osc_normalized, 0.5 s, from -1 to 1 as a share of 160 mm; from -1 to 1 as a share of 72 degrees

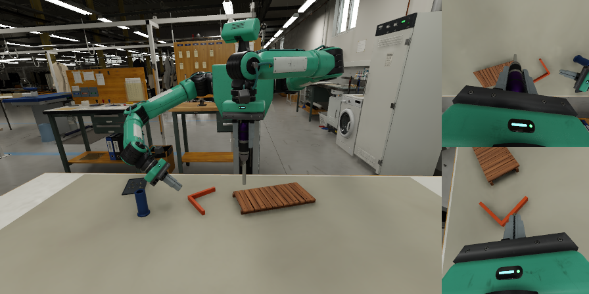R 632 -203 98, -8 73 -67, 100 8 -4, 2. L 724 61 315, 0 0 -100, -8 -100 0, 29. Base. Camera 1316 118 515, -92 -20 -33, -19 98 -4

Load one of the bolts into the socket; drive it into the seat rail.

[0.264, 0.685, 0.072, 0.256, -0.018, -0.051, 0.95, 0.001, 0.002, -0.016, 0.001, 0.002, 0.000, 0.99, 0.000, 0.000, 0.000]
